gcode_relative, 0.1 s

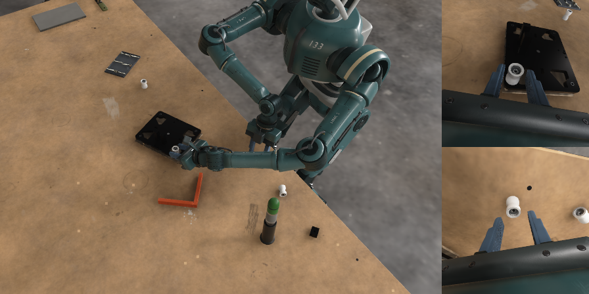R 370 119 52, 25 11 -96, -38 92 0, 42. L 599 -52 53, 25 -84 -49, -95 -30 2, 36. Base. Camera 988 813 1256, -34 -52 -78, -83 55 0

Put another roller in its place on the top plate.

T2 G91 G1 X0.4 Y1.0 Z1.4
